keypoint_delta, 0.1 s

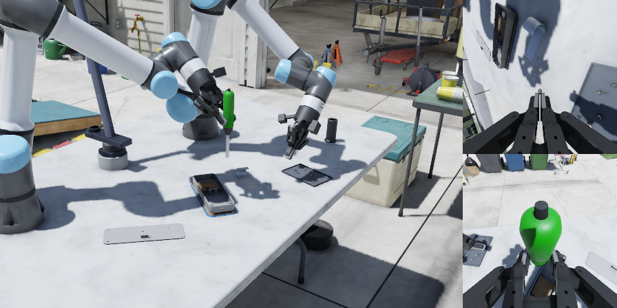R -6 498 1427, 57 64 -52, -67 0 -74, 31. L 206 654 1544, -41 77 -48, 49 64 60, 2. Camera 758, 1 40 92, 100 -2 0

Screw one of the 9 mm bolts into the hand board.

R500499500493500493506500508 L491502503495492489505497492
